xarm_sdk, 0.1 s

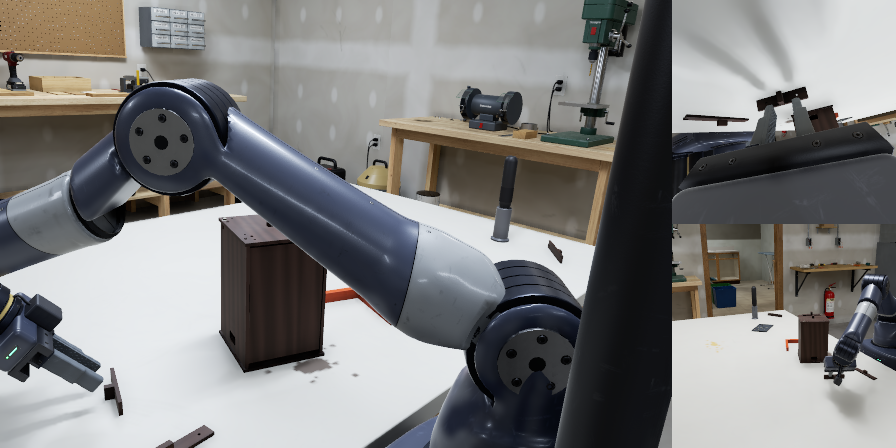R 505 230 40, -23 -67 -71, 95 -33 0, 26. Base. Camera -124 472 436, 65 -71 -29, -72 -69 6
arm.set_servo_cartesian([505.0, 229.9, 39.9, 180.0, 44.9, 70.9])
arm.set_gripper_position(198)
base.move(0.0, 0.0, 0.0)

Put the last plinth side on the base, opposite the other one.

arm.set_servo_cartesian([503.5, 229.0, 37.5, 180.0, 44.9, 70.9])
base.move(0.1, 0.1, 0.0)
